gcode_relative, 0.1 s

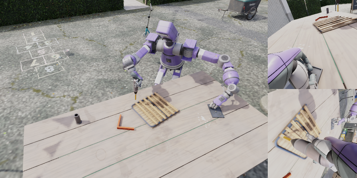R 735 -78 220, 75 16 -64, -51 76 -41, 0, tips 70 93 79, 21 40 87, 5 39 75, -13 43 48. L 439 508 9, -13 -28 -95, -91 42 0, 4, tips 18 -33 107, 18 -61 108, 7 -43 74, -10 -40 66. Base. Camera 1641 343 1063, -69 -33 -64, -42 91 -1

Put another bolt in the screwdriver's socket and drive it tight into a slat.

T2 G91 G1 X-0.3 Y-0.3 Z-1.8 A0.0 B0.0 C0.0 S3.8
